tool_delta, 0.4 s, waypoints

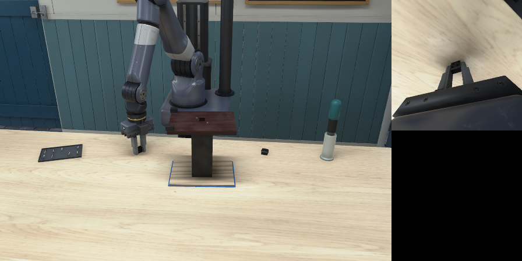R -211 635 1172, 0 100 1, 74 0 67, 22. Base. Camera 649, 0 43 90, 100 1 0

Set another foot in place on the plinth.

R500500493499499499478 B500500500
